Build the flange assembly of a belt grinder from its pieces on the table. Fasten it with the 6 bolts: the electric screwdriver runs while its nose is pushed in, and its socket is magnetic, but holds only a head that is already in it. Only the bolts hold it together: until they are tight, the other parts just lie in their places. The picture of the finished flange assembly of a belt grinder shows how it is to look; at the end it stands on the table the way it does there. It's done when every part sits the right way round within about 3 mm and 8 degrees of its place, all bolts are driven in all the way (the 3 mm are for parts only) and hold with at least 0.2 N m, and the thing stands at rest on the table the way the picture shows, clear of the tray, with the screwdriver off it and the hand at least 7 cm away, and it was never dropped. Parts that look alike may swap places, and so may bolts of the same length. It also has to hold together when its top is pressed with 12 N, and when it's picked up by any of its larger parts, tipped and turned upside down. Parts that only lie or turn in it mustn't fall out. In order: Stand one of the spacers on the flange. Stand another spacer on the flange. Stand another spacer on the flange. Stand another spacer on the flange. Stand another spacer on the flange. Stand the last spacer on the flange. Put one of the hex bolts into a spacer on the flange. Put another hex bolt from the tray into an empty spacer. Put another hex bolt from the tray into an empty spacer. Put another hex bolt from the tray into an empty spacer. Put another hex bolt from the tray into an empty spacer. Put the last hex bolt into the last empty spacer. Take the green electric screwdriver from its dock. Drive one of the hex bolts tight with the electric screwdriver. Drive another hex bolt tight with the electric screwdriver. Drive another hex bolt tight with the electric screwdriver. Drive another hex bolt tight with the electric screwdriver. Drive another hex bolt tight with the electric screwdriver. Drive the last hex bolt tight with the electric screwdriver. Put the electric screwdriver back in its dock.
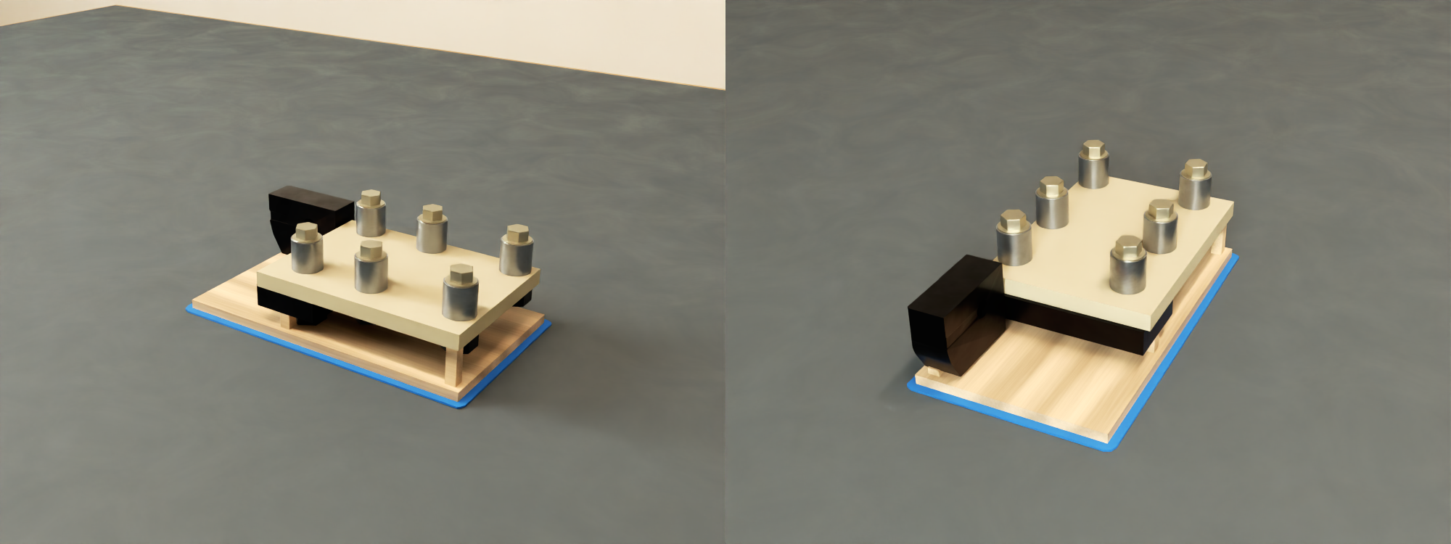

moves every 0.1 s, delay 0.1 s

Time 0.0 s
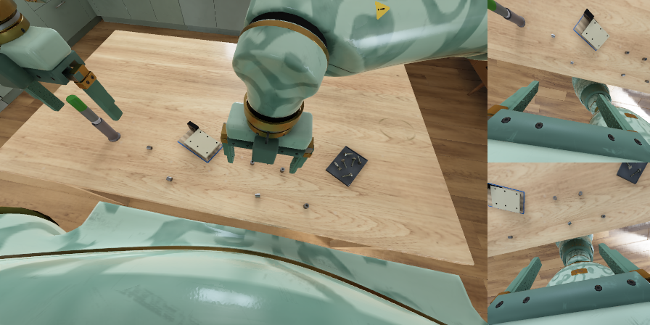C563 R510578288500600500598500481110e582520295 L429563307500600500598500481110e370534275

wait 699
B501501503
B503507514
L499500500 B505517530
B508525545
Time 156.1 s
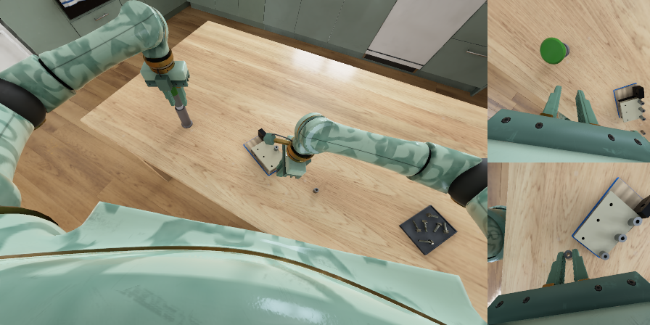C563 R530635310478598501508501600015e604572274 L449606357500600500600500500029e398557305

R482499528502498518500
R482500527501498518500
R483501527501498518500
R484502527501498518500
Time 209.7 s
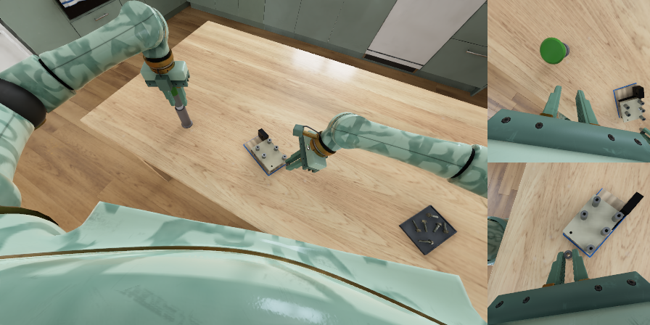C563 R537634315452588501504501600015e615566268 L449606357500600500600500500029e398557305

R478503506500498517500
R483506504500498513500
R488509502500499508500
R493509501500500505500
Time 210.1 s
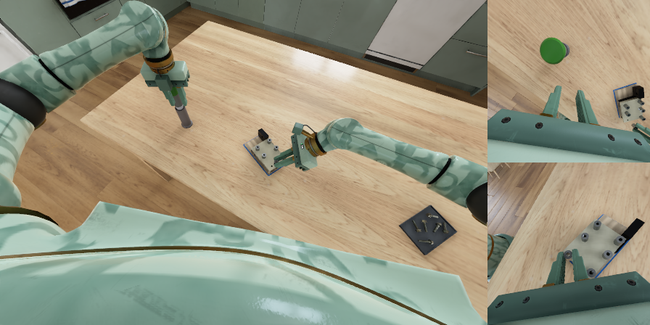C563 R528636318433574499500502600015e611574266 L449606357500600500600500500029e398557305

R497508500
R499505499
hold
hold
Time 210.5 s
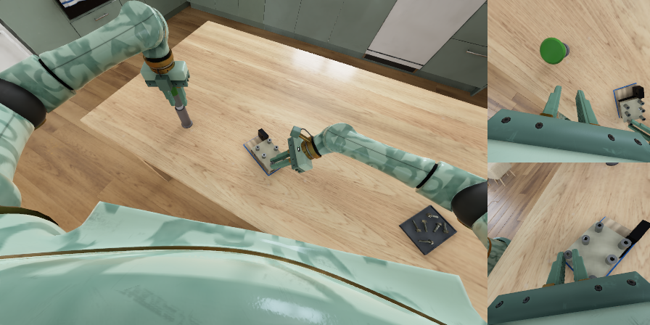C563 R526639318429571499500502600015e609577266 L449606357500600500600500500029e398557305

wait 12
R500500500
R500502500
R500503500
R500503500
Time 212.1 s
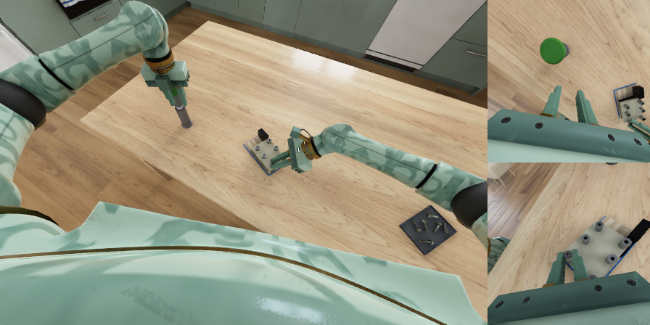C563 R526640318429571499500502600015e609577266 L449606357500600500600500500029e398557305

hold
hold
R500500499500500500515
R500500499500500500513
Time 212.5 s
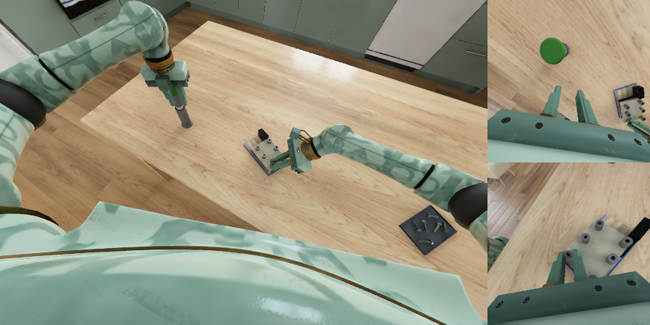C563 R526641318429571499500502600015e608578266 L449606357500600500600500500029e398557305

hold
hold
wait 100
R500499500
R501497500
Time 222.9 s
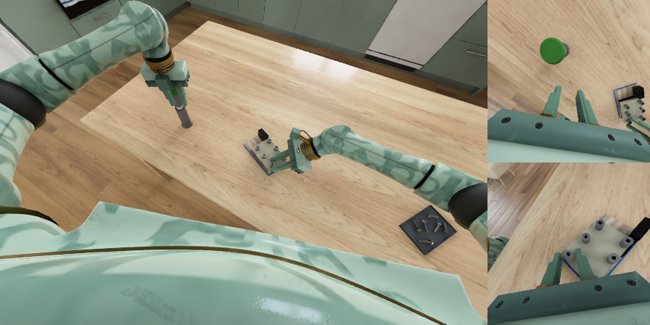C563 R526641318429571499500502600028e608578265 L449606357500600500600500500029e398557305

R503494499500500499500
R510491496501501496500
R520489492501501493500
R530489489500501490500e521477493
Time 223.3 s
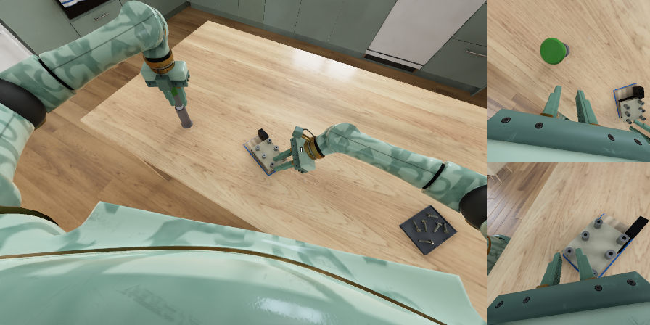C563 R529638317432574500501501600028e611576265 L449606357500600500600500500029e398557305

R538489488500502487500
R542493486501502486500
R544498484501502485495
R545499484500502485500
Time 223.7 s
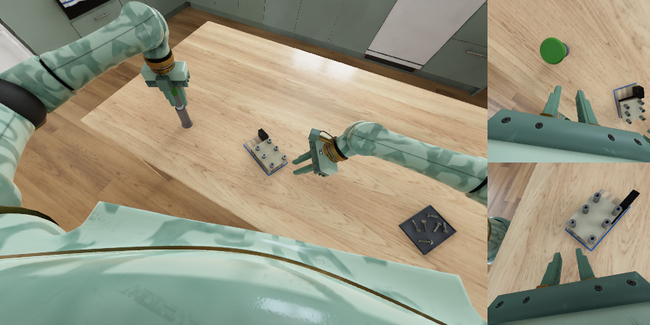C563 R547635312448585503504499600024e621566260 L449607357500600500600500500029e398557305

R547500483500502485500
R547500483500502485500
R547500482500502484500
R546500484499502484500
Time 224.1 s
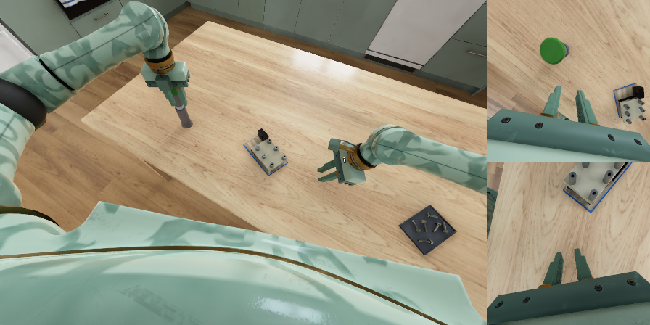C563 R567635304469595505507497600023e629559251 L449607357500600500600500500029e398557305

R546499486499502485500
R545501486500502485500
R545503485500502485500
R547503484499502484500
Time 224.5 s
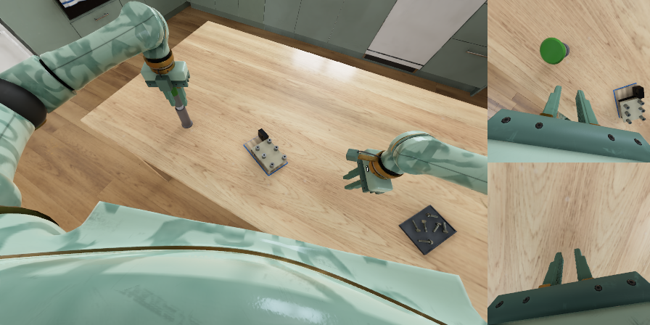C563 R587635298491599506510495599023e633553243 L449607357500600500600500500029e398557305

R547502484499503484500
R546501484500503485500
R546500484500502485500
R545500484499502485500
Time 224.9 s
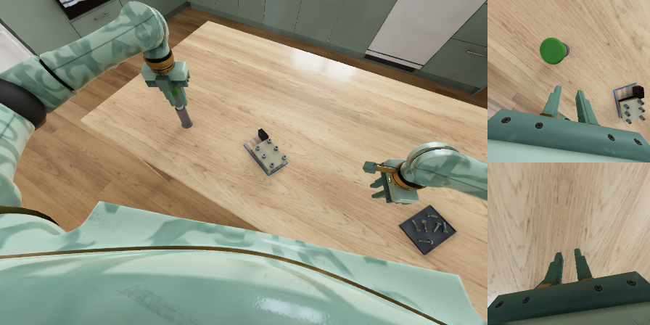C563 R608636291514599506513492599023e636550234 L449607357500600500600500500029e398557305

R545501484499502484500
R544502483499503484500
R544504482499503485500
R544505483499502485500
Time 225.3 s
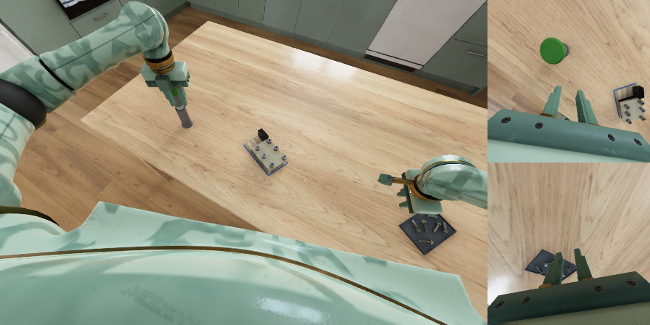C563 R628636284537593503514491599023e637548228 L449607357500600500600500500029e398557305

R542504485499502485500
R541505486499502485500e500500499
R540507488499502485500
R533510491500502488500
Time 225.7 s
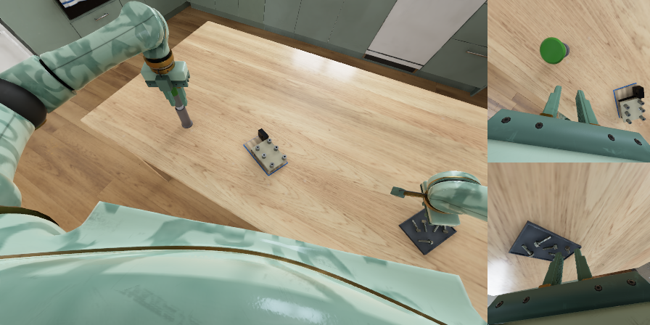C563 R646639278556583501515489598023e638548225 L449607357500600500600500500029e398557305

R523513492500502491500
R512511496500501495500
R504507500
R501503500
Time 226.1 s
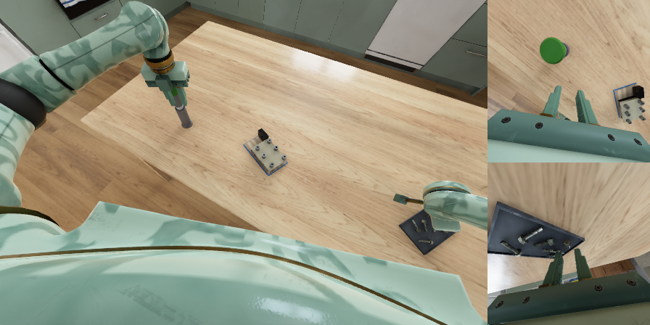C563 R655644275565576499516488598023e637551227 L449606357500600500600500500029e398557305

hold
hold
R499500500
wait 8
R500501500
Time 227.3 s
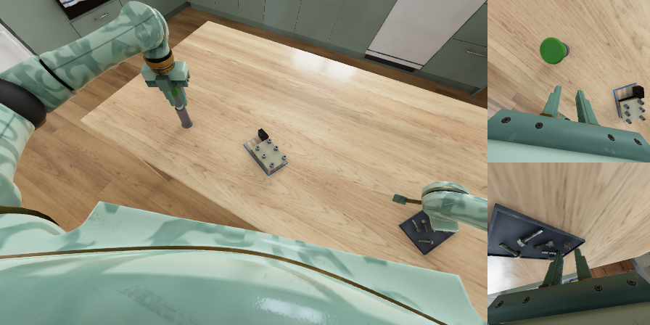C563 R655644275565576499516487598023e637551227 L449607357500600500600500500029e398557305

R501503502500501500500
R501506502
R500508502500501500500
R500508501
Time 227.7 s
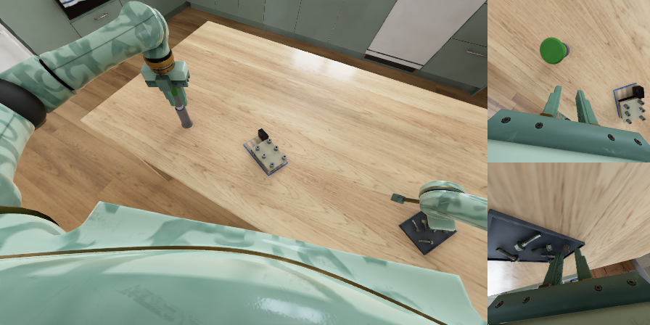C563 R656646276565576498517488598023e636552228 L449607357500600500600500500029e398557305

R500506500
R500503499
hold
hold
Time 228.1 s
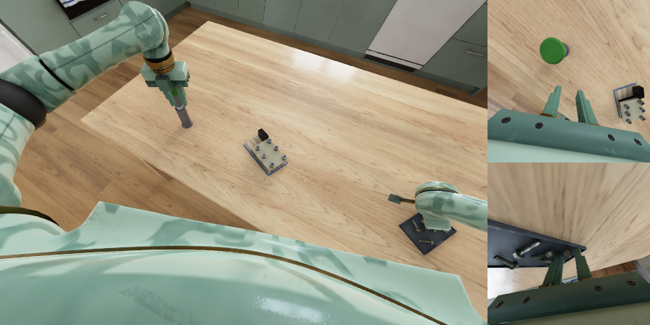C563 R656649276565576498517488598023e636554230 L449607357500600500600500500029e398557305

R500500500500500500487
hold
R500500500500500500500
hold
hold
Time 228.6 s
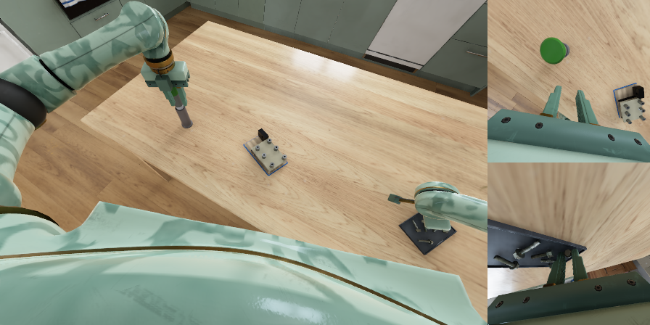C563 R656649276565576498517488598014e636554230 L449607357500600500600500500029e398557305

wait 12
R500499500500500500490
R499496500
R498492501500500501500
R492486504500499503500
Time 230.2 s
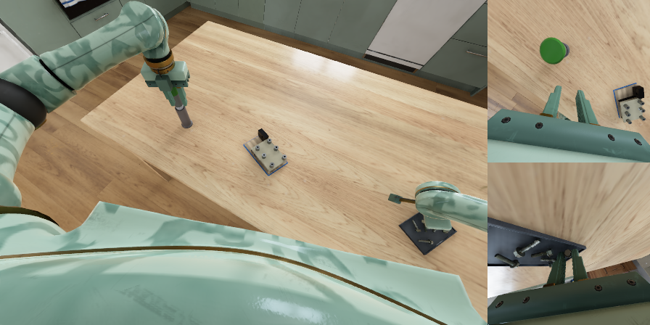C563 R655648276565576498517488598014e636554230 L449607357500600500600500500029e398557305

R485481508501498506500
R476480512501496510500
R468481515501495513500
R463485516501495515500
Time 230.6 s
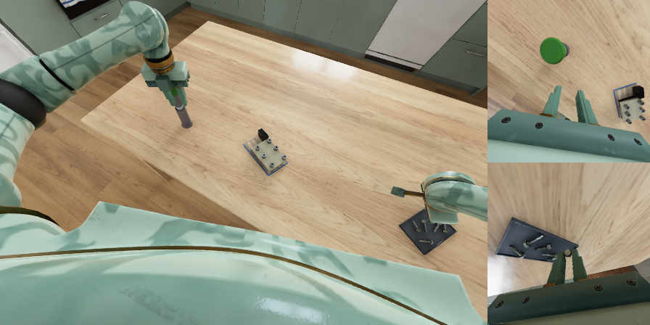C563 R647640280556583502514489598014e637549227 L449607357500600500600500500029e398557305

R460488517501494515500
R458490518501494515500
R458492517500494515500
R456493518500494516500e499498513
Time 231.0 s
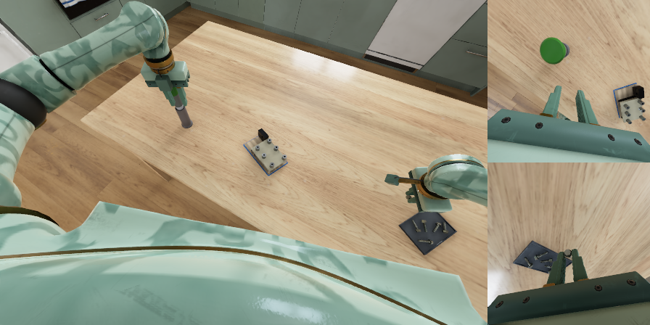C563 R629635288536593507508490599014e638547227 L449607357500600500600500500029e398557305

R456493518500495516500
R457493519500495515500
R457494519500494515500
R458496519499494515500
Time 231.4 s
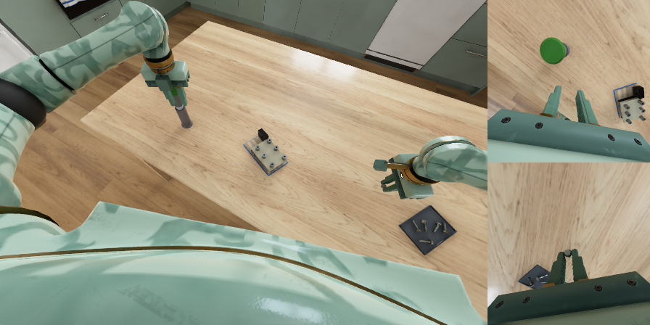C563 R610632296513599508502491600014e637547233 L449606357500600500600500500029e398557305

R458496519499494515500
R458495519499494515500
R457495519499494515500
R457496519498495515500
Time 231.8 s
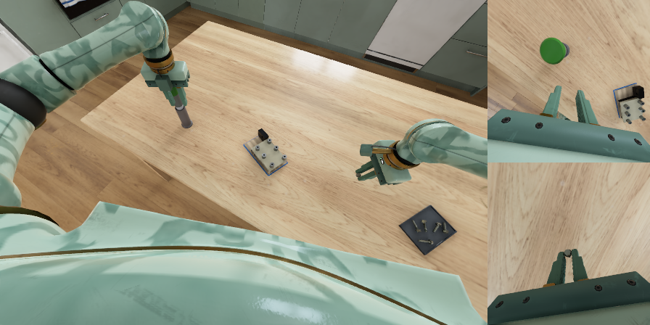C563 R591630305490599507494493600014e634550242 L449606357500600500600500500029e398557305

R458496517498495515500
R456495517498494515500
R456495517498494515500e486508526
R456495518498495515500
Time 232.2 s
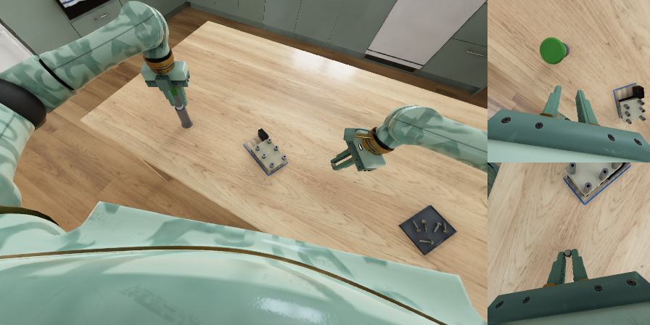C563 R572628312467595501487494599014e629554253 L449606357500600500600500500029e398557305

R457496519497495514500
R458498518497495514500
R459499518497494515500
R462501516497495514500
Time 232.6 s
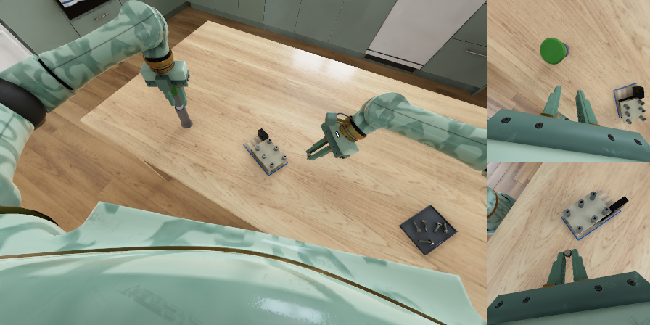C563 R553627321448585493480496598014e621559264 L449606357500600500600500500029e398557305

R467503515497496511500
R476507510498497508500
R485510505499499505500
R494510502500500502500
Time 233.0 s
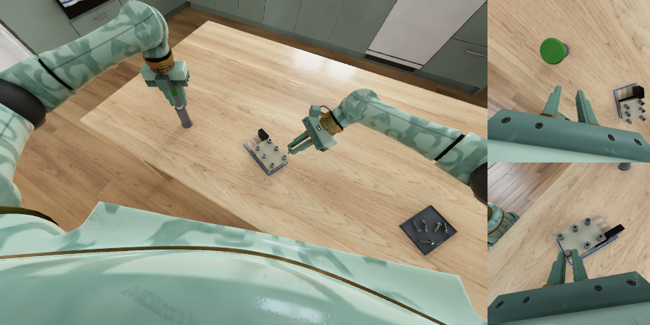C563 R540629326436575486474496597014e610566273 L449606357500600500600500500029e398557305

R499507500
hold
hold
hold
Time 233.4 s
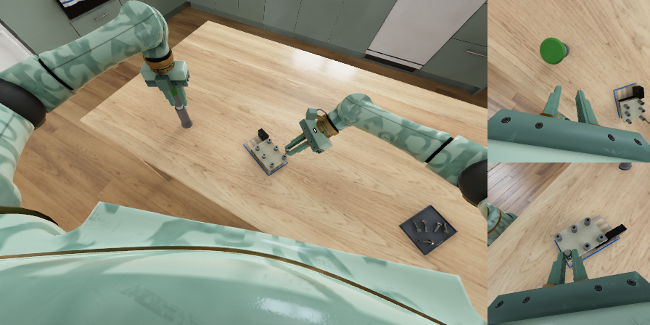C563 R539631327435575486474496597014e608569273 L449606357500600500600500500029e398557305

hold
hold
R500500500
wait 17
R500501499
R499503499
R499504499
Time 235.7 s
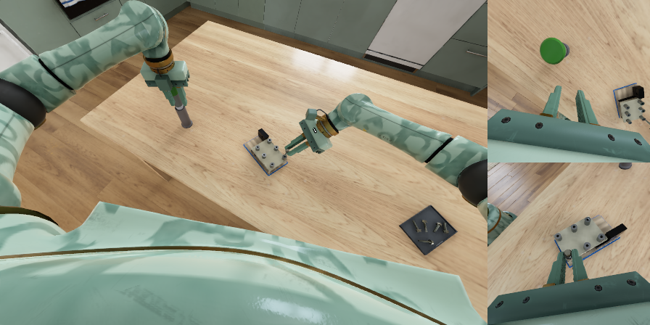C563 R539632327435575486474496597014e608569273 L449606357500600500600500500029e398557305

R499503499
R499503499
R500505499
R500500499
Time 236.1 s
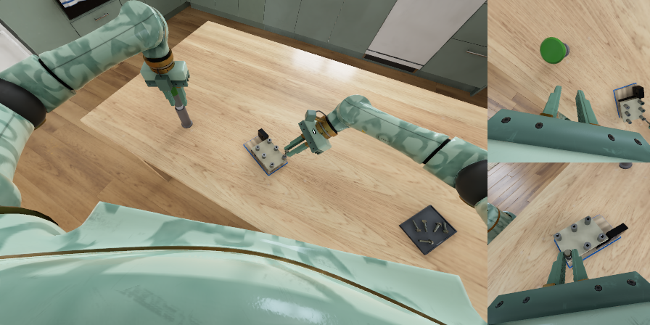C563 R539633327435575486474496597014e607570273 L449606357500600500600500500029e398557305

hold
hold
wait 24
R500499499
R499499499
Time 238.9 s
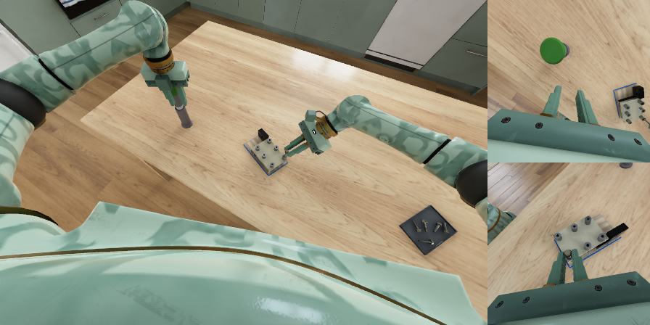C563 R539633326435575486474496597013e607570273 L449606357500600500600500500029e398557305

R499499499
R499500499
R499501499
R500503499
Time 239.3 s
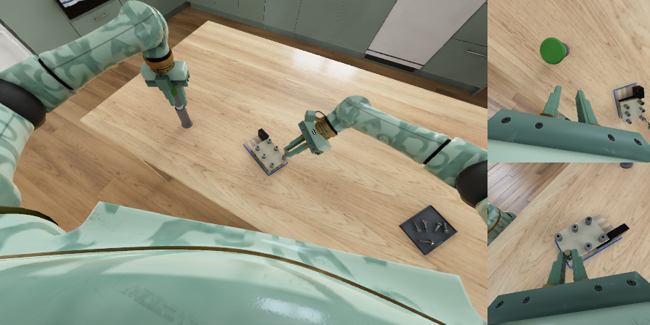C563 R539633326435575486474496597013e608570273 L449606357500600500600500500029e398557305

R500504500
R499504500
R499505500
R500505500
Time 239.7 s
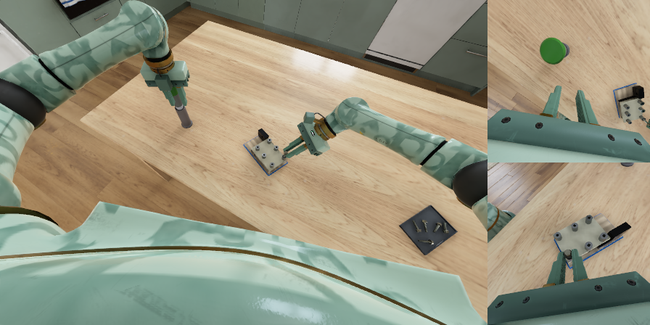C563 R538635326435575486474496597013e607571273 L449606357500600500600500500029e398557305

R501505500
R501505500
R500504500
R500502500
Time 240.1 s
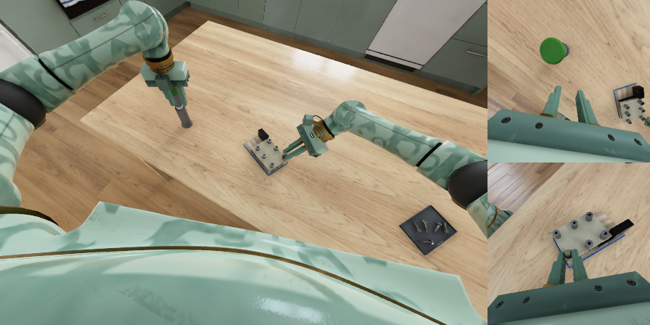C563 R539637326435575486474496597013e606572273 L449606357500600500600500500029e398557305

hold
R500500499500500500514
R500500499500500500510
hold
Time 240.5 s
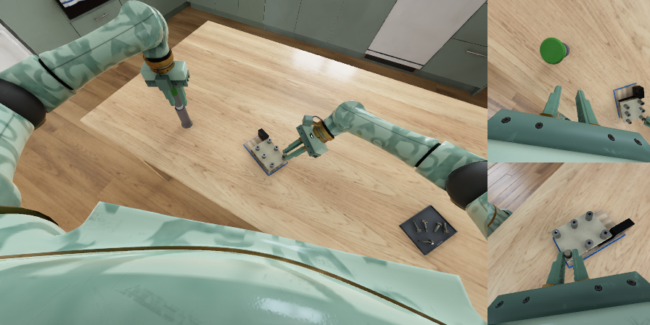C563 R538638326435575486474496597026e605572273 L449606357500600500600500500029e398557305

hold
hold
hold
hold
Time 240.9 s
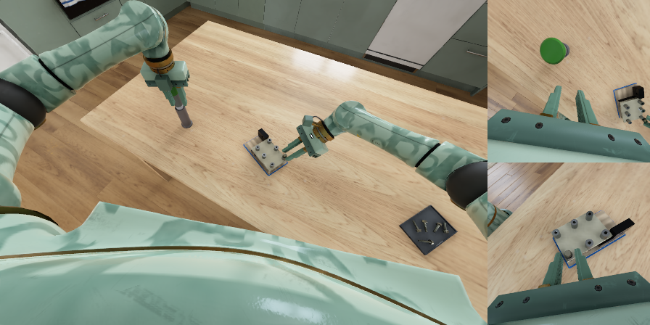C563 R539638326435575486474496597023e605572273 L449606357500600500600500500029e398557305

hold
hold
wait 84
R500497500
R501493499
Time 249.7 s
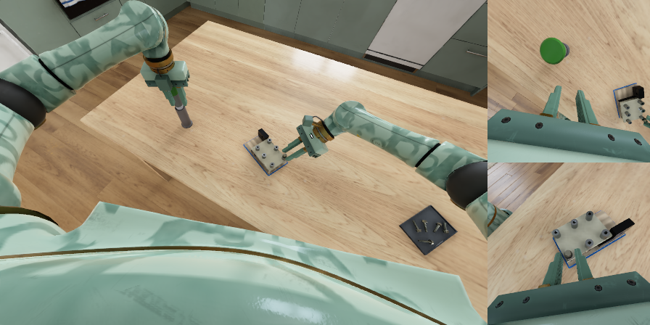C563 R539638326435575486474496597023e605572273 L449606357500600500600500500029e398557305

R505490497500502498500
R511488494501505497500
R517489490501509495500
R522493486501512492500
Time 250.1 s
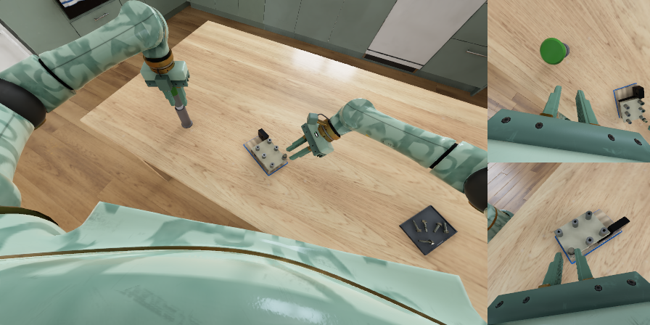C563 R542633325437577490480496598023e610570271 L449606357500600500600500500029e398557305

R526496484500514491500
R527497483500515491500
R529499483500515490500
R530500485499514490500e518483481
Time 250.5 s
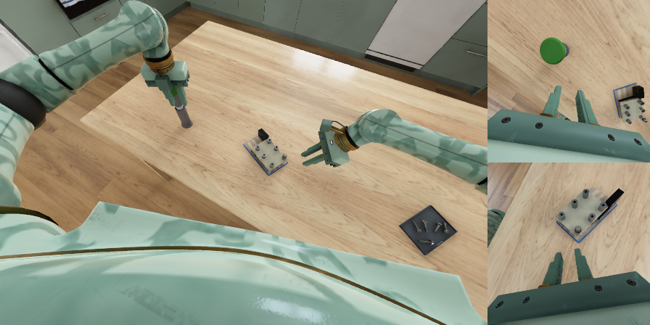C563 R554632318448585504501496600023e622563261 L449606357500600500600500500029e398557305

R530501485498514490500
R530501485498515490506
R530502484497515490500
R530501485496515491500
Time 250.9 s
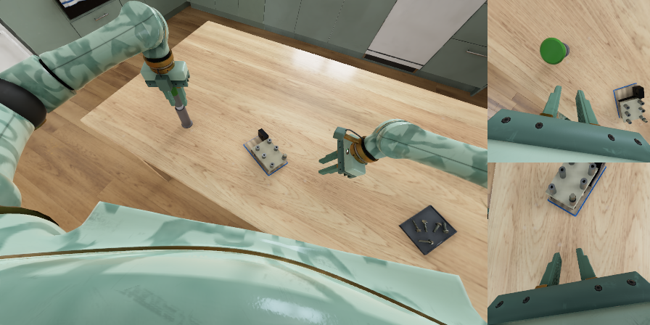C563 R567632311464592512524497597029e629557252 L449606357500600500600500500029e398557305

R530500485496515491500
R530498484496515491500
R529498483495515491500
R529500483494515491500
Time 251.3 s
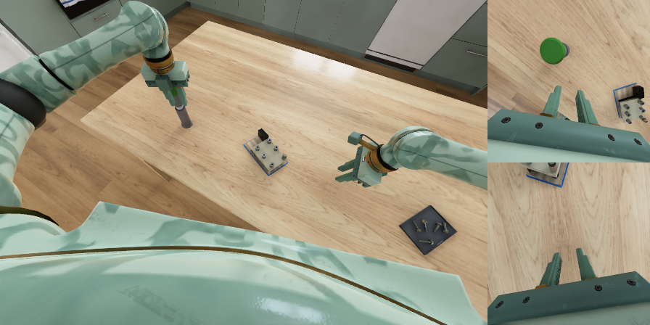C563 R580632304479597513545498589029e633553244 L449606357500600500600500500029e398557305

R528501484494514491500
R528500485494514492500
R529500485493515492500
R529500485493515493500
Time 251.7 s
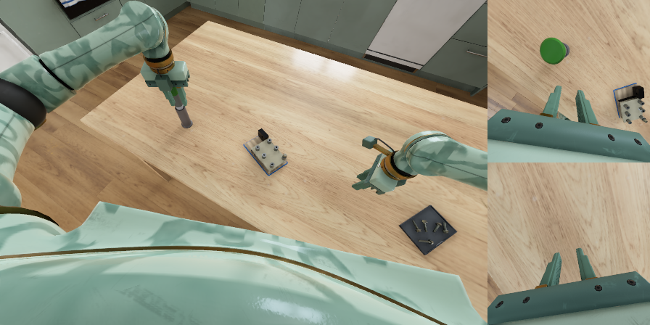C563 R593632297494600507564498577029e635550239 L449606357500600500600500500029e398557305

R529499485493515493500
R529499485492515493500
R529500485491515494500
R528502485491515495500
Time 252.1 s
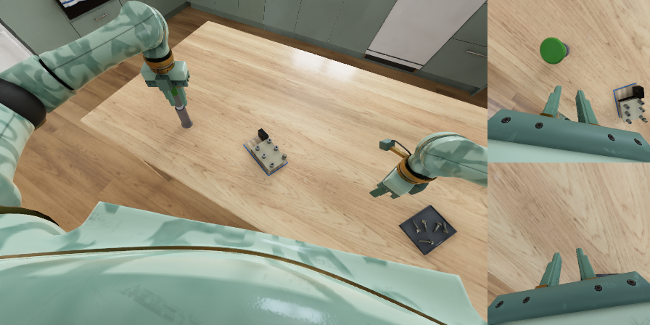C563 R606632291505600496580499560029e636548236 L449606357500600500600500500029e398557305

R528503484491515495500
R527503484491515495500
R528503484491515496500
R528503484491515497500
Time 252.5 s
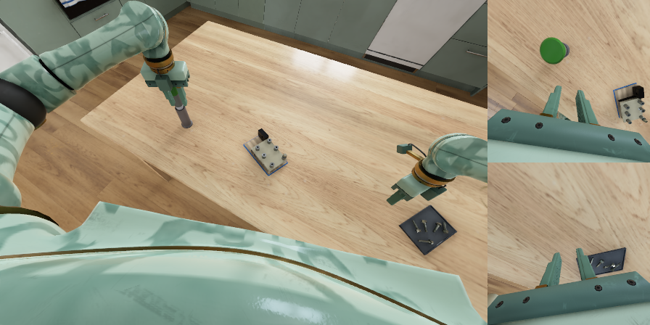C563 R619634284509598481592500540029e637547234 L449606357500600500600500500029e398557305

R529504483490515497500
R529504483490515497500
R528504483490515498500
R527505484491514499500e499500506
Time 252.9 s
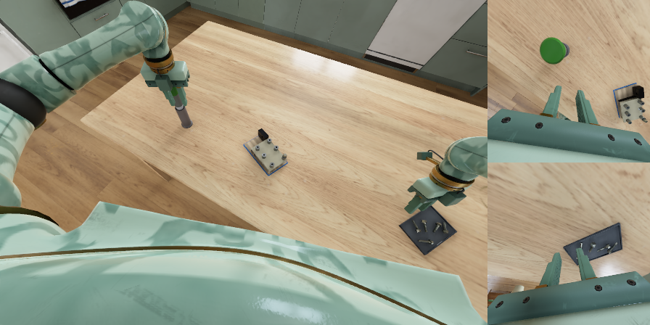C563 R631635277506593465598500517029e637547234 L449606357500600500600500500029e398557305

R528507485490514499500
R528509488490515500500
R523512489492513500500
R516513493494509500500
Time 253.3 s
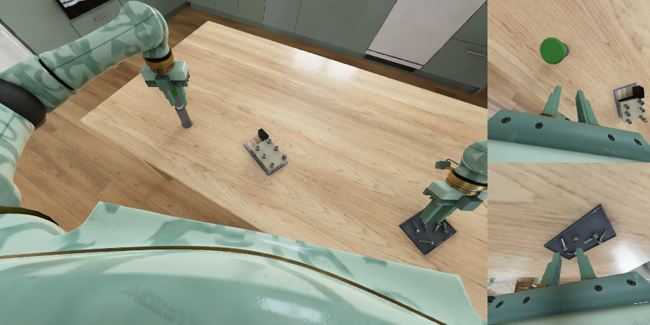C563 R644639270496587451600501495029e635549238 L449606357500600500600500500029e398557305

R509511496496505500500
R503508499499502499500
R501505500
hold
